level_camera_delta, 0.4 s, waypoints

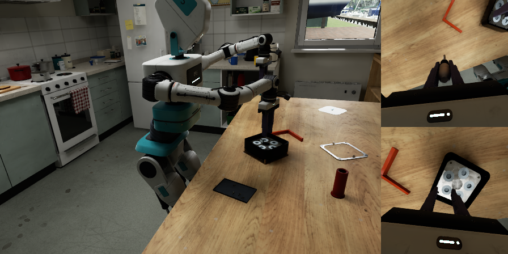R 360 552 1202, 0 100 0, -68 0 -73, 43. L 408 392 1515, 0 100 0, -59 0 -81, 29. Base. Camera 650, -2 39 92, 100 5 0

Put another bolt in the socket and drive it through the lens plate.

R490502508500423500466 L500499500500500500471 B500500500
